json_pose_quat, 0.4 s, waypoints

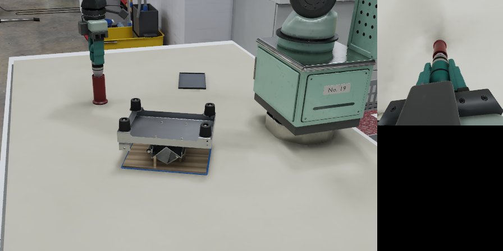R 521 -342 146, 1 0 -100, 17 -98 0, 35. Camera 674 1009 591, -28 -85 -45, -95 31 2
{"arm": {"position": [0.521, -0.342, 0.146], "rotation": [0.001, 0.996, 0.087, 0.004], "gripper": 0.035}}

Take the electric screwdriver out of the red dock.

{"arm": {"position": [0.521, -0.342, 0.155], "rotation": [0.000, 0.996, 0.087, 0.004], "gripper": 0.000}}
